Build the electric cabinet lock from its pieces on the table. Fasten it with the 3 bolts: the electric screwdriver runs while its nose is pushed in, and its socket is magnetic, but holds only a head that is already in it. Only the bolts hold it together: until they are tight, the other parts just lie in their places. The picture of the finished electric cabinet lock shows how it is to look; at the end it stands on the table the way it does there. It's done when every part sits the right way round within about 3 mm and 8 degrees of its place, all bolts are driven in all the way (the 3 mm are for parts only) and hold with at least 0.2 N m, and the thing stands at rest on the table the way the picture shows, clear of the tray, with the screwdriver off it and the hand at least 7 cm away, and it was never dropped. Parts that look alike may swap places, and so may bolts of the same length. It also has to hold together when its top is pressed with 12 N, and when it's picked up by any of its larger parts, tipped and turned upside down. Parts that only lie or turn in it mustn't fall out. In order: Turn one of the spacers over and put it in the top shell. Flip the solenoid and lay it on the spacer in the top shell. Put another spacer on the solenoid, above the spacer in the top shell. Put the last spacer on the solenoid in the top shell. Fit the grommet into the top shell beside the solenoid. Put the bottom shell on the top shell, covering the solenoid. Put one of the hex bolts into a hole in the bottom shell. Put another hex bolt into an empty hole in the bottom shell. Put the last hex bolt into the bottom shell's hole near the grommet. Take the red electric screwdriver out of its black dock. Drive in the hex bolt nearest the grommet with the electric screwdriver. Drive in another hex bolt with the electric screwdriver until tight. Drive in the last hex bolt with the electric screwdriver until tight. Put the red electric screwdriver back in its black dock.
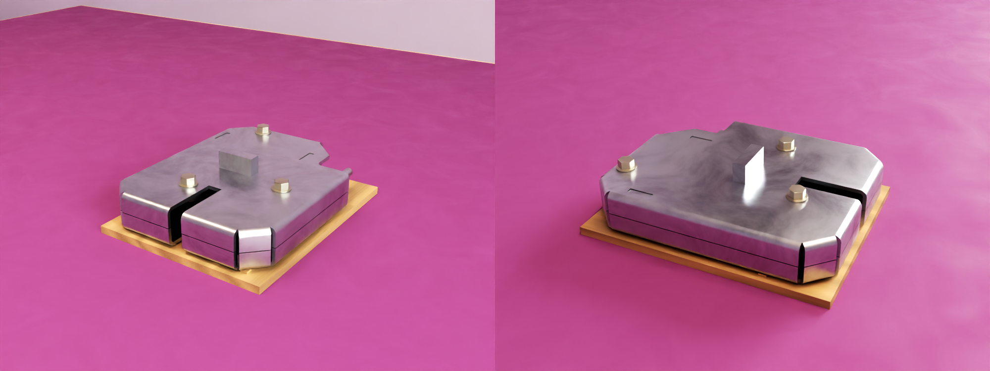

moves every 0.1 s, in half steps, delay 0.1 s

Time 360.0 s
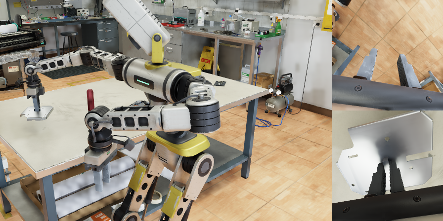C521 R338659649501600501494500600009e408589658 L456645462500600500470500404038e526580445

R494496482500498500500 L512500494 B500500511
R494494484500496500500 L510500494500498500500 B500500507
R500494500 L500500500500500500500 B497500502
R506496516500502500500 L492500504500502500500 B491500500
R508496516 L494500506 B483500500
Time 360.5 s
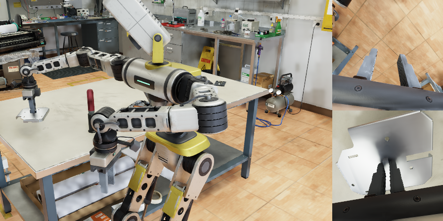C521 R336659644501600501490500600009e406589656 L460645461500600500473500404038e531580446

R506496510500502502500 L496500504 B476500500
B470500500
B465500500
L502498500 B459500500
B453500500
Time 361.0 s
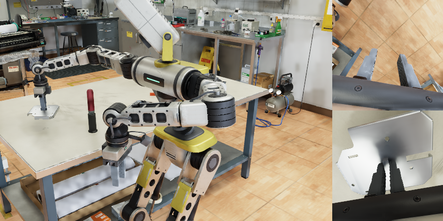C521 R348659656500600501492499600009e420589669 L471645472500600500473500404038e542580458

R502494500 B448500500
B444500500
B440500500
B437500501
B434500501
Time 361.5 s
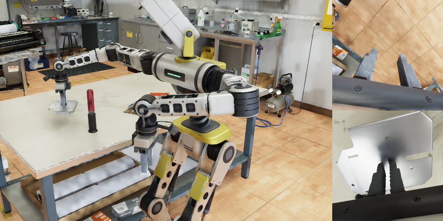C521 R368659674500600501492499600009e438589685 L490645490500600500473500404038e560580474

B431500500
B429500500
B428500500
B428500500
B428500500
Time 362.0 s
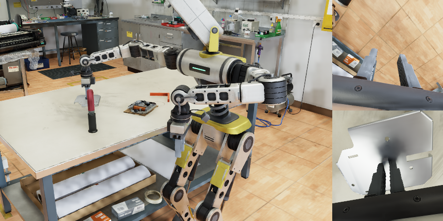C521 R399659703500600500492500600009e471589716 L521645519500600500473500404038e594580506

B429500501
B430500501
B432500500
B435500500
B438500500
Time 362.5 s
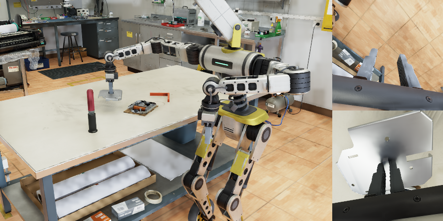C521 R424659726500600500491500600009e493589737 L547645542500600500473500404038e617580527

B442500500
B446500500
B451500500
B456500500
B462500500
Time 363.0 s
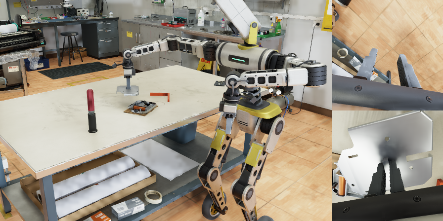C521 R449659749500600500491500600009e520589762 L572645565500600500473500404038e643580551

B468500500
B474500500
B481500501
B487500501
hold
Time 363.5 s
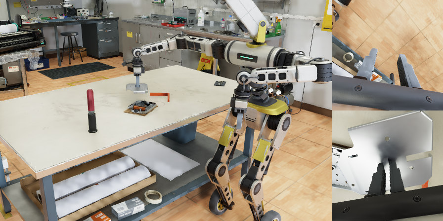C521 R459659758500600500491500600009e528589770 L582645575500600500473500404038e652580559

R502496504500502500500 L496502500500502500500 B499500492
R510496524500504500500 L484502504500506500500 B500500477
R526496554500510500500 L466500514500510500500 B500500460
R538496573500512500500 L459498525500512500500 B500500449
R538496562500510500500e536496524 L463500522500510500500 B500500447
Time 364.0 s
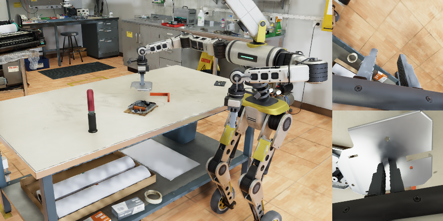C521 R468659775500600500501500600009e538588779 L573645580500600500463500407038e641580559

R521496530500506500500 L481500512e479496506 B499500455
R495494491500498500500e493506497 L505498495500498500500 B499500472
R465494453500492500500 L528500477500492502500e532496488
R450496432502488500500e457516478 L542504467500488500500
R456494442502488500500 L535500473500490500500e542496487
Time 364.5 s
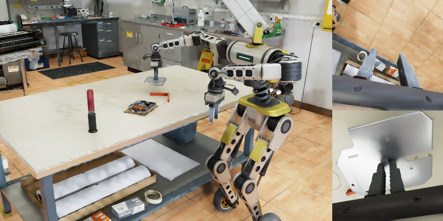C521 R485659799501600500517500599009e554587791 L558645590500600500450500414038e622580559

R480498469 L522502488500494500500
R492494489 L507496497
hold
hold
hold
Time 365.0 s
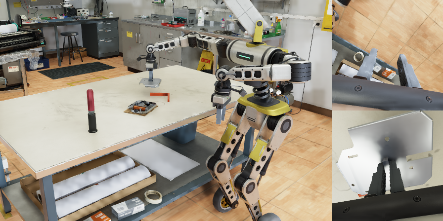C521 R478659790501600501512499599009e548589788 L563645586499600499455499411038e629580558

R500496498 L502500498
L502500498
R500496500 L500500500
hold
hold
hold
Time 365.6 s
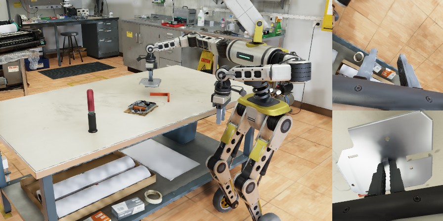C521 R478659790501600501512499599009e548589788 L563645586499600499455499411038e629580558

R502494500
hold
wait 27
R496498489500504500500
R488500470500510500500
R480500449500516500500
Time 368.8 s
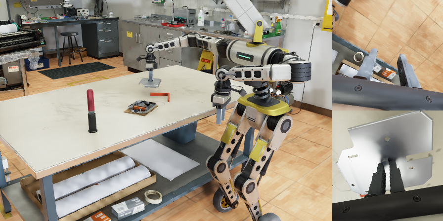C521 R477659789501600501514499599009e548589787 L563645586499600499455499411038e629580558

R472500432500520500500
R469500425500524502500
R468500421500524502500
R472498432500522500500
R479496447500516500500
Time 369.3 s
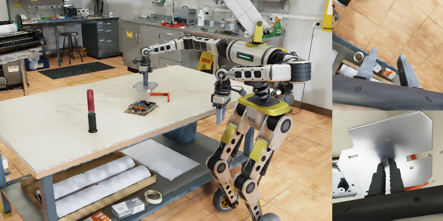C521 R469660770500600501534499594009e540592782 L563645586499600499455499411038e629580558

R490496467500510500500
hold
R500496498
hold
hold
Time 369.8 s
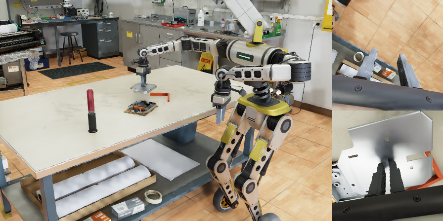C521 R467661764501600501540499592009e536594779 L563645586499600499455499411038e629580558

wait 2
R500494500500502502500
hold
R500496500500500500500
hold
R502496500
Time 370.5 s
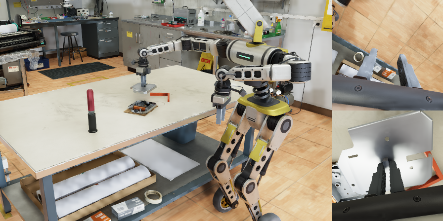C521 R467660764500600501540499591009e537594779 L563645586499600499455499411038e629580558

hold
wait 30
R499496496
R499494476
R501496451
R500500429
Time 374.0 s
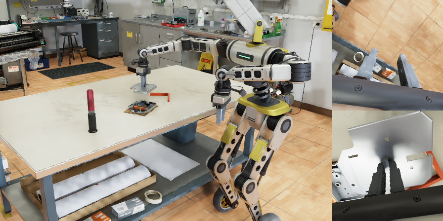C521 R467660762500600501541499591009e536594779 L563645586499600499455499411038e629580558

R500504414
R502506406500498500500
R502506408
R503506410
R501508414
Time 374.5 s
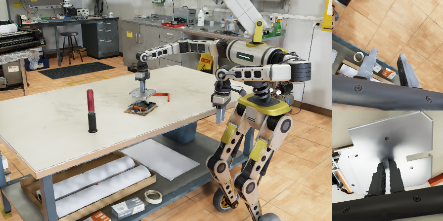C521 R467663737500600501540499592009e529598770 L563645586499600499455499411038e629580558

R503510420e472506463
R505512430
R504516456
R503522483
R502522500
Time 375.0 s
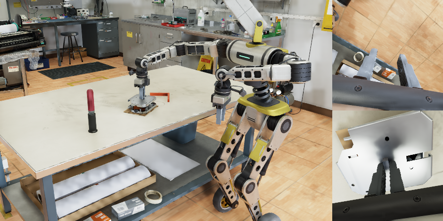C521 R468668720500600501540499592009e524600763 L563645586499600500455499411038e629580558

R500518500
R500508500
hold
hold
hold
